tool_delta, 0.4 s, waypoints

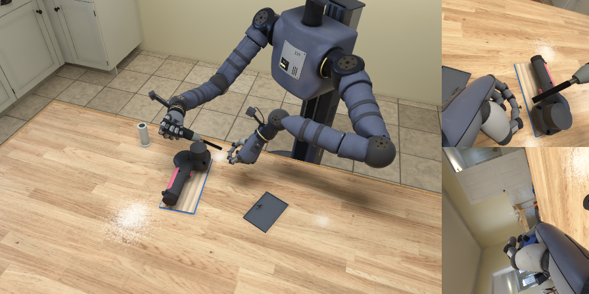R -151 706 815, 32 -66 -68, -43 54 -73, 0, tips 37 65 102, 20 37 70, 5 36 70, -9 33 68, -22 31 67. L 34 873 852, -62 64 46, 26 -38 89, 0, tips 18 -39 105, 19 -51 107, 7 -45 62, -10 -43 56, -22 -42 51. Base. Camera 1016, 0 70 71, 100 0 0

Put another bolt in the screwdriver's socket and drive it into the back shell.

R488498500500500500500t497510494i500506484m499508482r500509478l501507479 L500501500500500500501t502489493i502511492m500500500r500500500l501501500 B500500500
